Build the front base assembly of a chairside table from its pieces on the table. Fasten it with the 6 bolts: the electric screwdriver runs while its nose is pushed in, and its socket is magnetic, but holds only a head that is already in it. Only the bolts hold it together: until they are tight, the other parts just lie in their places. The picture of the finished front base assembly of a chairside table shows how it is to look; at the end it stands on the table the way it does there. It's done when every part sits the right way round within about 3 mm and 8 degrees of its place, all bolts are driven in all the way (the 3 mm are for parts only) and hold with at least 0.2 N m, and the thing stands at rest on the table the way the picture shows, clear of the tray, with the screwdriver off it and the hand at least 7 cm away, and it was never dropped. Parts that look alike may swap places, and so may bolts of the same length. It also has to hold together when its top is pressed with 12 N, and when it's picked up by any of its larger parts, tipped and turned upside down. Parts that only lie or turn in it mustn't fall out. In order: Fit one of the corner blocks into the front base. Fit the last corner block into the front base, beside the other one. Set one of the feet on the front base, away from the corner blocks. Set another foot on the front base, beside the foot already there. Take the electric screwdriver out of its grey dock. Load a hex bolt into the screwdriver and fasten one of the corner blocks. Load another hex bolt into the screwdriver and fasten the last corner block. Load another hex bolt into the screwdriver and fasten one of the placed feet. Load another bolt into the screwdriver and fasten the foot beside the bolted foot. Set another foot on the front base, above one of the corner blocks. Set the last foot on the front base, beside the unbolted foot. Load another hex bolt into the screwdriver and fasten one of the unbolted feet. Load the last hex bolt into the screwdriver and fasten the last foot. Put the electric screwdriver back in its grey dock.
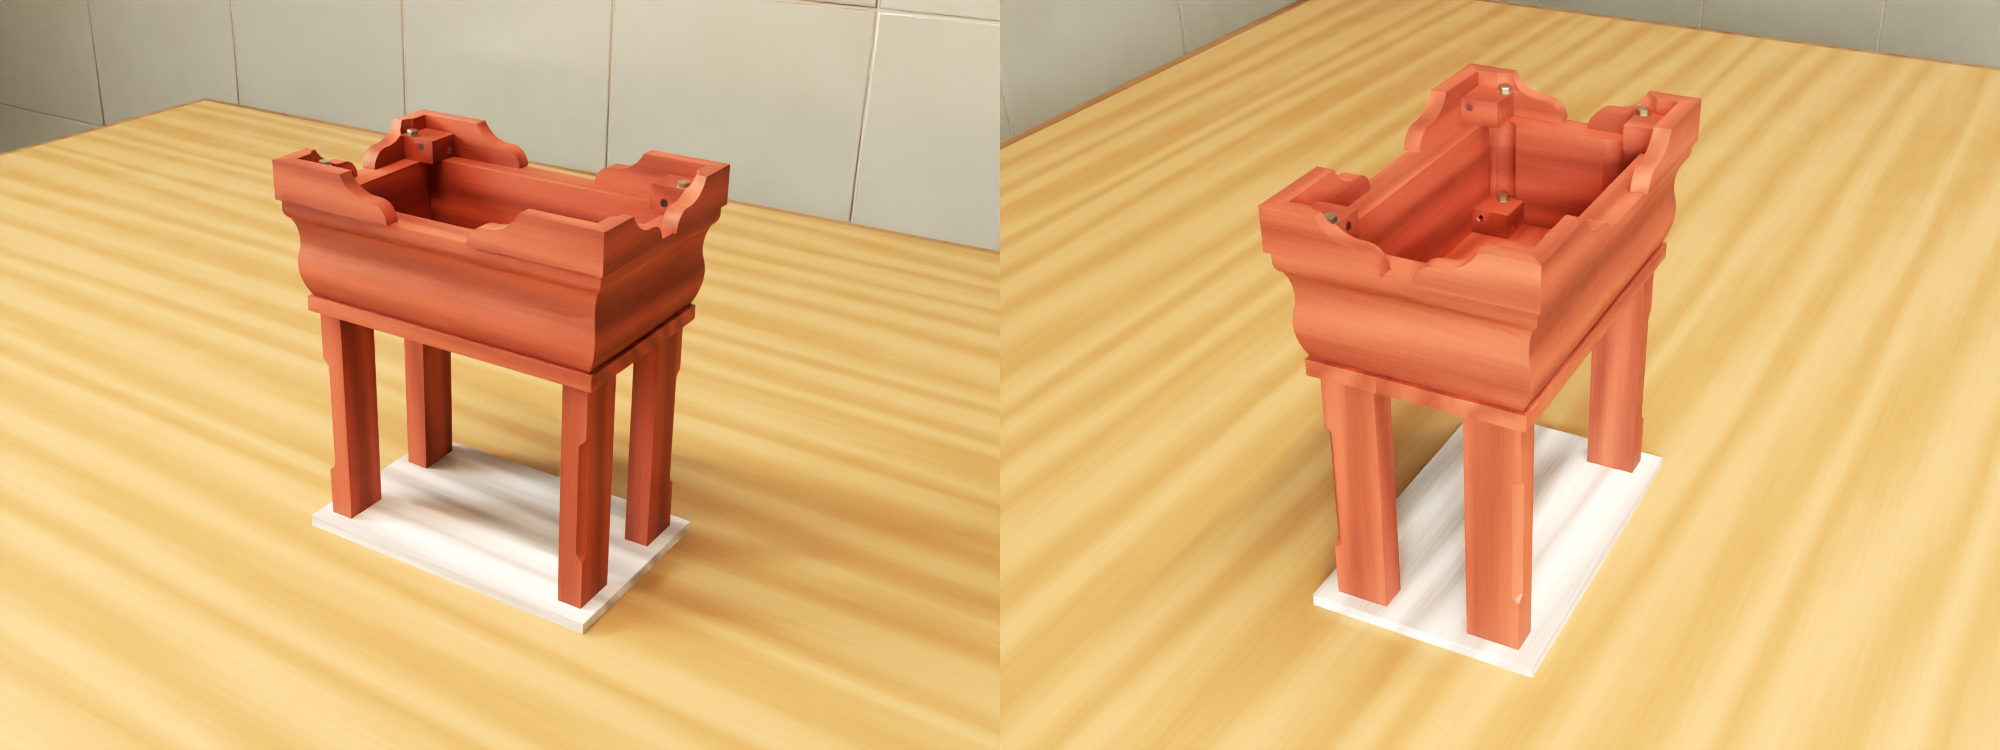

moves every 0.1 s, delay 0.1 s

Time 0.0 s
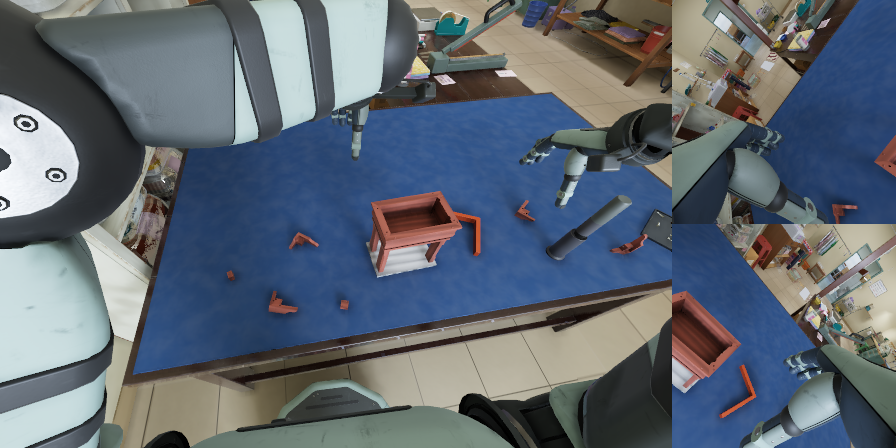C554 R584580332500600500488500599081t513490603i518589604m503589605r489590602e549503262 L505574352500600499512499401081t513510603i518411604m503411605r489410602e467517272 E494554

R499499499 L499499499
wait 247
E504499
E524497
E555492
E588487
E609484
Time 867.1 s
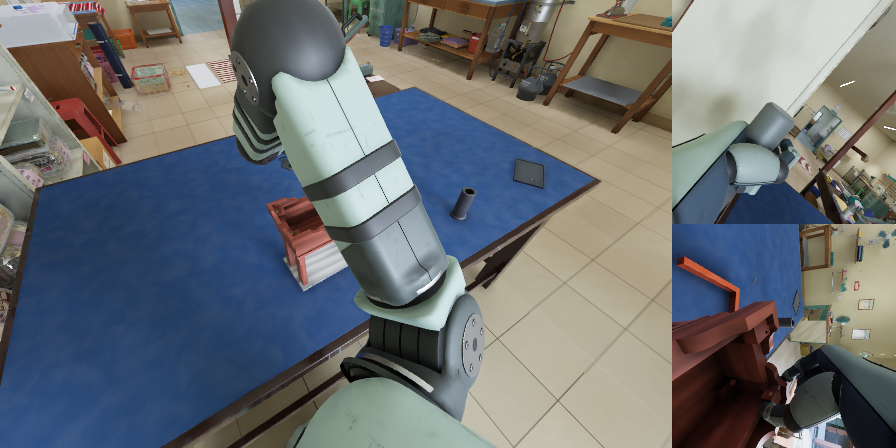C548 R510601356533584456581498558013t513521604i512557606m505536556r492535550e491519311 L346538238539495592592503462000t529445586i517467556m504468555r492470551e413547149 E443548

Ri501494498
Rt501506499i501493498
hold
Rt501510498i502489498m500500499r500500499 Li500494492
Rt501514496i502485496m500500498r500500498 Lt499498498
Rt501514496
Rt501512497i502487496m500500498r500501498
Rt501510498i502489497m500500498
hold
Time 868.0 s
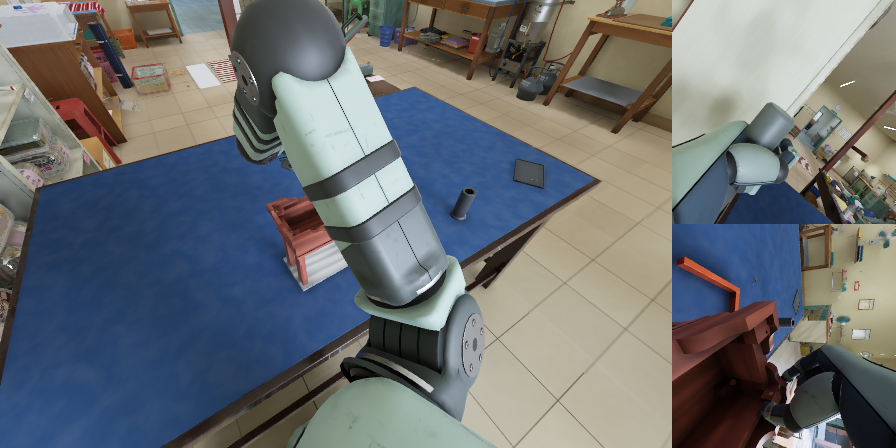C548 R510601356533584456581498558012t513522604i512556605m505537555r492535549e491519311 L346538238539495592592503462000t529445585i517467556m504468555r492470551e413547149 E443548

Rt501509498i501490497m500501498r500500499 Li501494492
Rt501509498
Rt501508498i501491498
hold
Rt501509498i502490498
hold
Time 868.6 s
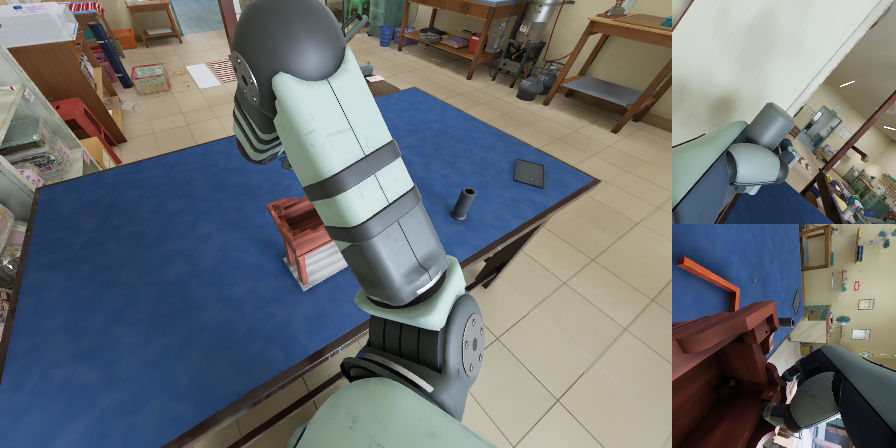C548 R510601356533584456581498558013t513521604i512557605m505538553r492536547e491519311 L346538238539495592592503462000t529445585i517467556m504468555r492470551e413547149 E443548

Lm501493492
Rt501508499i501491498
Rm500500501 Lt499499499
Rt501507499i501492498
Rt501506499i501493499m500500502r500500501
Rt501504499i501494499r500500502 Lr499492493
Rt500503499i500495499m500499503r500499503 Lm500493492
Rm500499503r500499503 Li501494492
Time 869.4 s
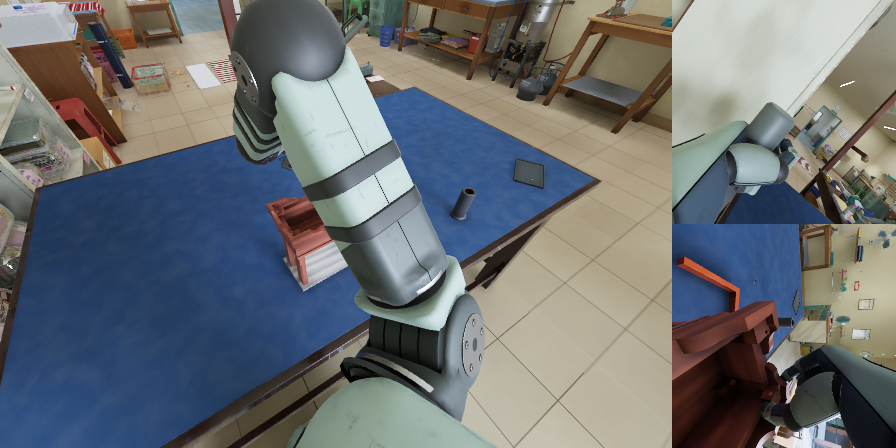C548 R510601356533584456581498558014t513521605i513557606m505538554r492536548e491519311 L346538238539495592592503462000t529445585i517467556m505468555r492470550e413547149 E443548

Rt500503500i500496499m500499503r500499503
Rt500502500m500500503
Rt501503499r500500502 Lm500493492
Rt501503499 Lt500499500r500491494
Rm500500501
Rt501506499i501493498
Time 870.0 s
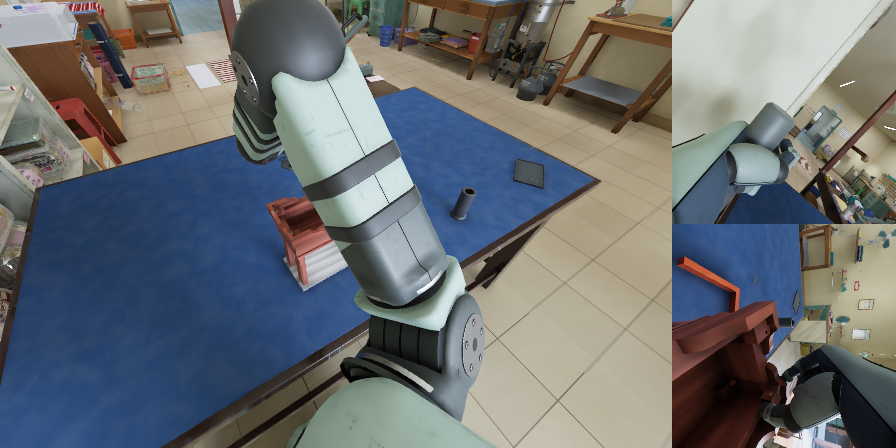C548 R510601356533584456581498558014t513521604i512557606m505536559r492535553e491519311 L346538238539495592592503462000t529446586i517467556m505468555r492470550e413547149 E443548

Rt501509498i502490497m500500499r500500498
Rt501511498i502488497m500500497 Lt499498499
Rt501514497i502486496r500500498
Rt501516496i502484495m500500497r500500498
Rt501515496r500500498
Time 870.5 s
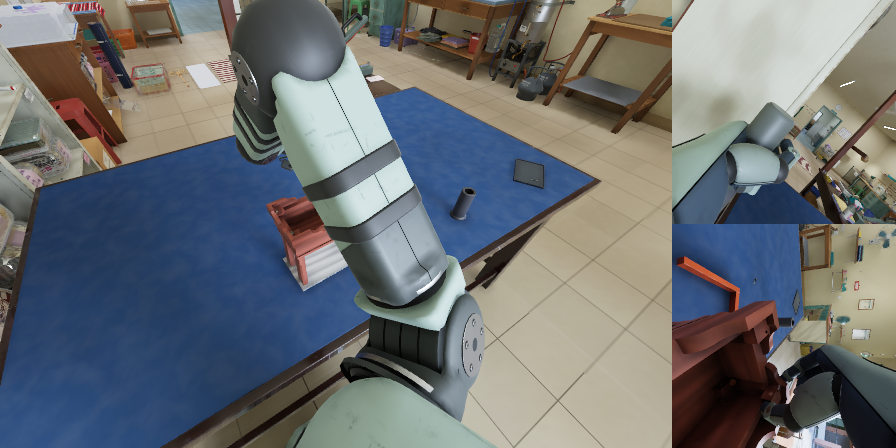C548 R510601356533584456581498558012t512522604i513556605m505536556r492535550e491519311 L346538238539495592592503462000t529445586i517467556m505468555r492470550e413547149 E443548

Rt501507498i501492498m500500499r500500499
Rt500499500i501500500m500500501r500500501 Lr499491495
Ri500501500
Rt500499500 Lm499493492
Ri500501500m500500501
Rt500499500
Rt500495500i500505500 Lr499492494
Rt500492500i500508500m500500503r500499503 Lt500498498
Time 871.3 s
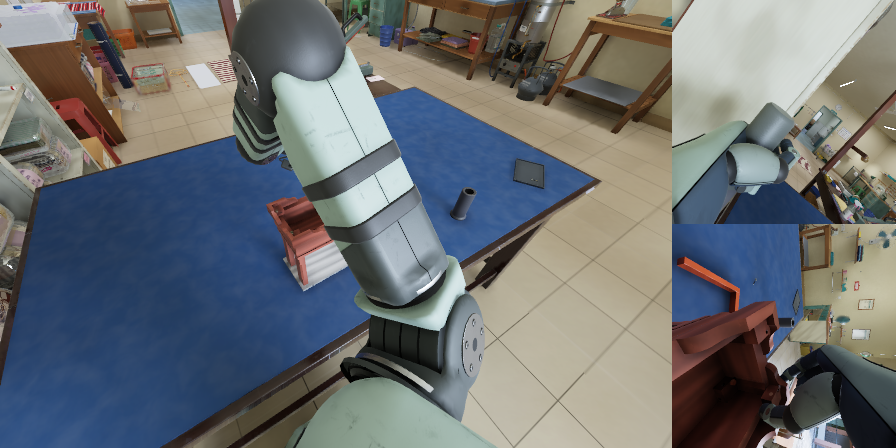C548 R510601356533584456581498558016t512520604i513559605m505536557r492535550e491519311 L346538238539495592592503462000t529445586i517467556m504468555r492470551e413547149 E443548

Ri500506500m500500504r500499504 Lm501493493
Rm500500504
Ri500501500m500500503r500500502
Lt499498499
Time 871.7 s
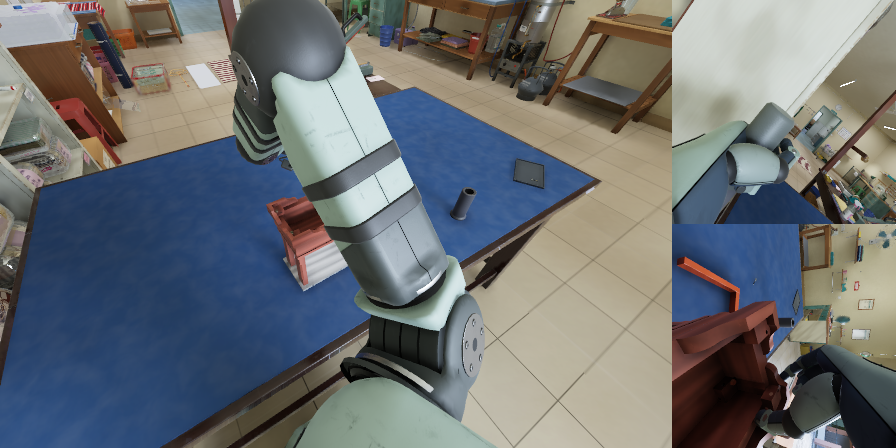C548 R510601356533584456581498558026t512512604i513566605m505536561r492534554e491519311 L346538238539495592592503462000t529445585i517467556m505468556r492470551e413547149 E443548

Rr500500501
Lm500493492
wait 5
Lr500492493
hold
hold
hold
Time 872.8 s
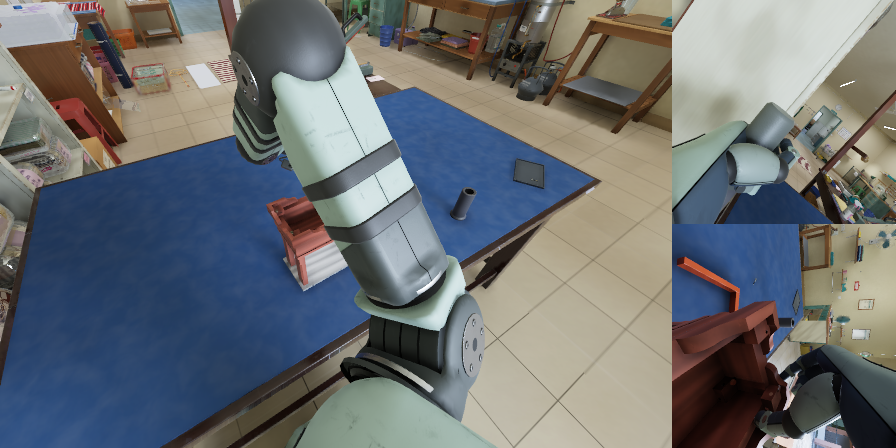C548 R510601356533584456581498558027t512512604i512566605m505536562r492534555e491519311 L346538238539495592592503462000t529445586i517467556m505468555r492470550e413547149 E443548

hold
Lt499499500
hold
Lr499491494
hold
hold
hold
Lt500498499
hold
Lt500498498
Lt499498498
hold
hold
hold
hold
Lr499491495
hold
hold
hold
Lr499492494
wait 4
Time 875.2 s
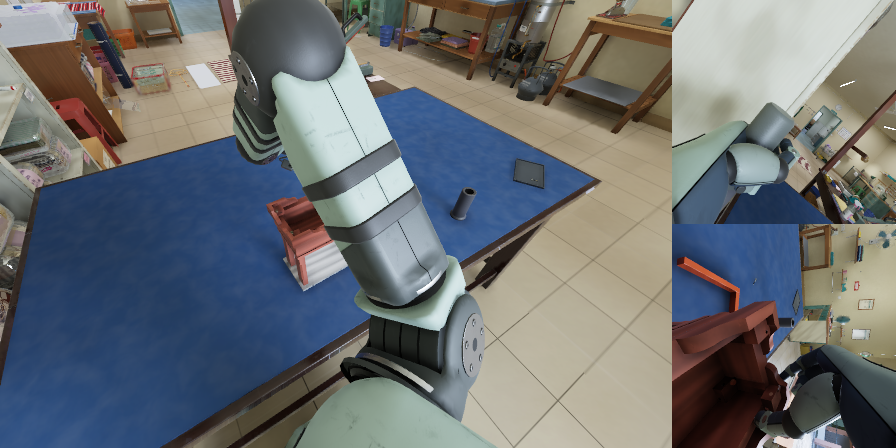C548 R510601356533584456581498558027t512512604i512566605m505536562r492534555e491519311 L346538238539495592592503462000t529445585i517467556m505468556r492470551e413547149 E443548

hold
hold
Lr500492494
hold
Lt499499500
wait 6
Lt500498499
hold
Lt500498498
hold
Lr499492493
hold
hold
hold
Lt499499499
hold
hold
Lr499491494
hold
hold
Lt499499500
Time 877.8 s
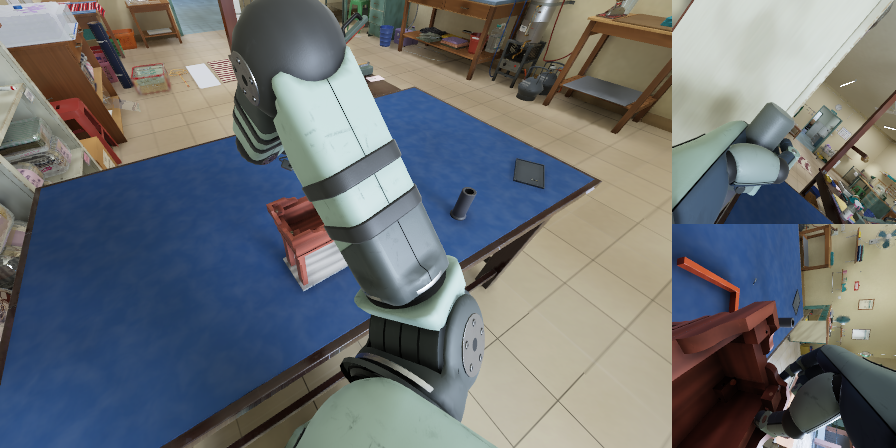C548 R510601356533584456581498558027t512512604i512566605m505536562r492534555e491519311 L346538238539495592592503462000t529445586i517467556m505468555r492470550e413547149 E443548

Lr500491494
hold
hold
hold
Lt500498499
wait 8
Lr499491495
hold
Li501495491
hold
Lr499492494
hold
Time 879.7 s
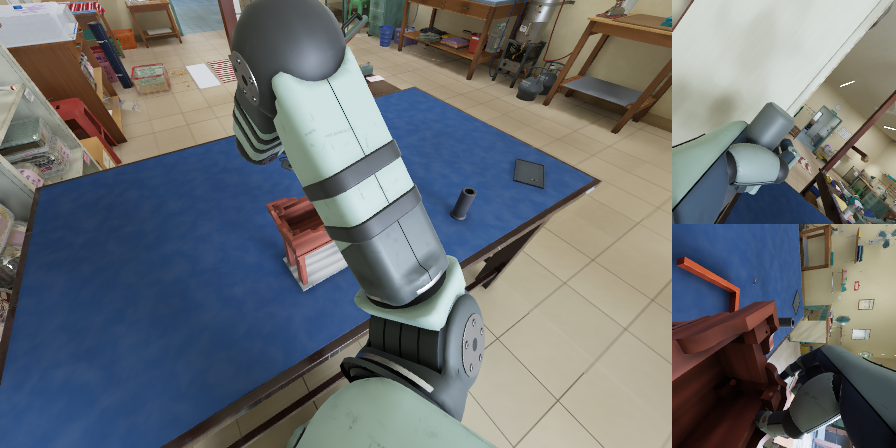C548 R510601356533584456581498558027t512512604i512566605m505536562r492534555e491519311 L346538238539495592592503462000t529445586i517467556m505468555r492470551e413547149 E443548

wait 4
Lt499498498
Li500494492
R500496502 Lr499492494
R498491505
R496485508
R494479510
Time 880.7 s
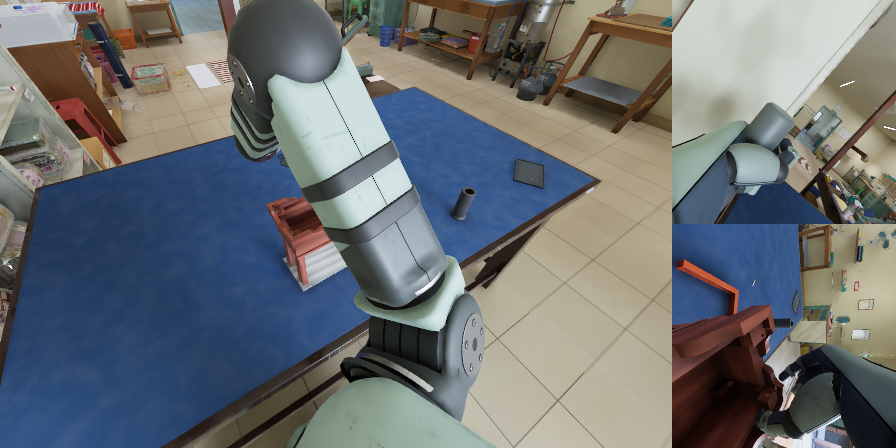C548 R510599357533584456581498558027t512512604i512566605m505536562r492534555e490520311 L346538238539495592592503462000t529445585i517467556m505468555r492470551e413547149 E443548

R492474515500498500500
R490471522501495500500 Lt499499500i501494492
R489471528502491501500
R488474532503486501500
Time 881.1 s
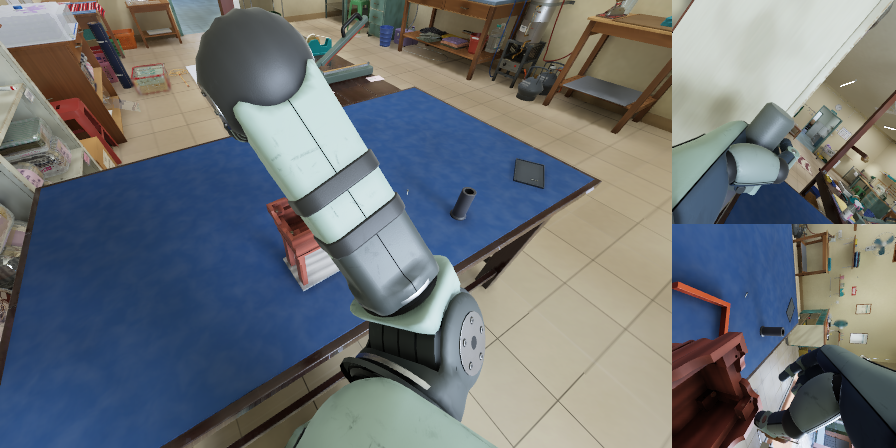C548 R506588364534584458579498561027t512512604i512566605m505536562r492534555e484522307 L346538238538495592592503462000t529445585i517467556m505468555r491470551e413547149 E443548

R489479531504483500500 Lr500492494
R490484528505482500500
R490488525505482500500 Lt500498499
R491491524506482500500
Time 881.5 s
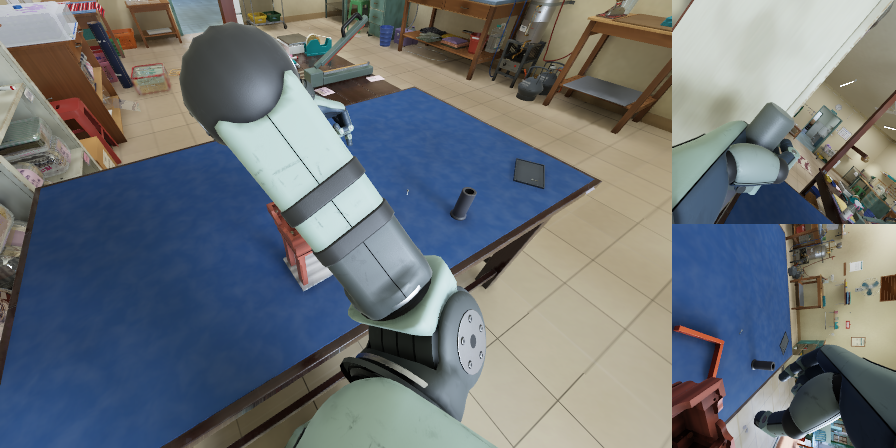C548 R500579378543586472563494578027t512512604i512566605m505536562r492534555e482523306 L346538238539495592592503462000t529445586i517467556m505468555r492470551e413547149 E443548

R492493525506482500500
R493493524507483500500
R493494524507483499500
R492495523507483499500
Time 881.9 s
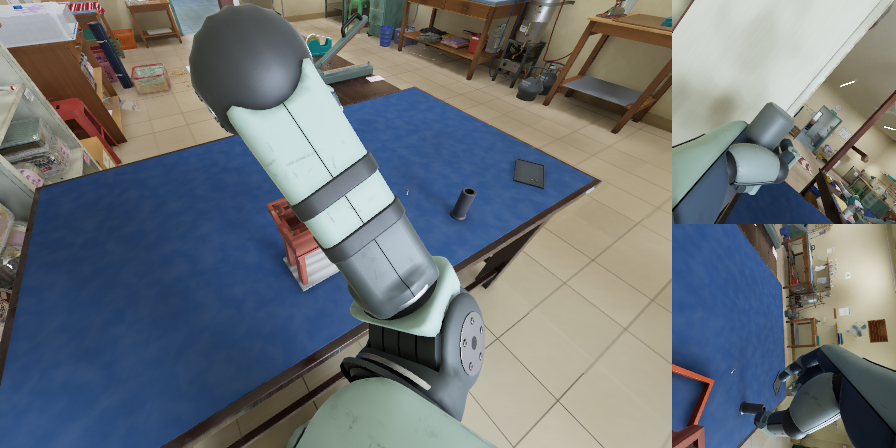C548 R495575390548587492540486591027t512512604i512566605m505536562r492534555e485520306 L346538238539495592592503462000t529445586i517467556m505468555r492470551e413547149 E443548

R492496523508483499500 Li501494492
R493497523509484498500
R494497523509484498500
R493496525509484498500
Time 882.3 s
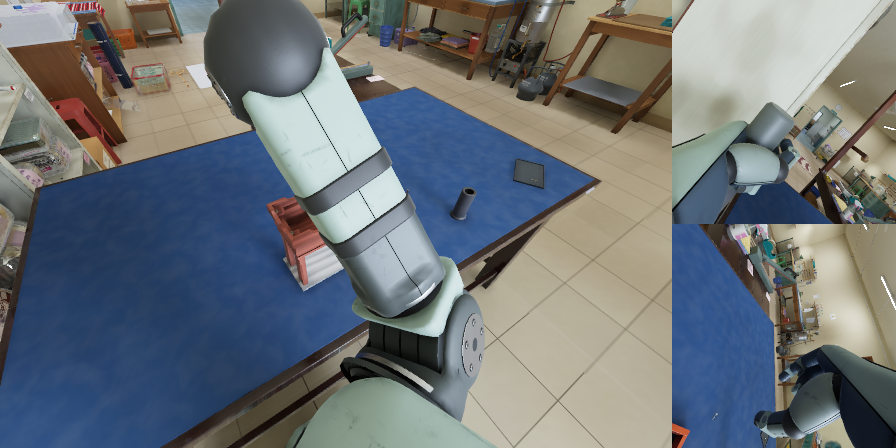C548 R491573401549586515515475596027t512512604i512566605m505536562r492534555e488519306 L346538238539495592592503462000t529445586i517467556m505468555r492470551e413547149 E443548

R493496525510485498500
R492498525509487498500
R493498522507490499500
R495497518504494500500 Lt499498498
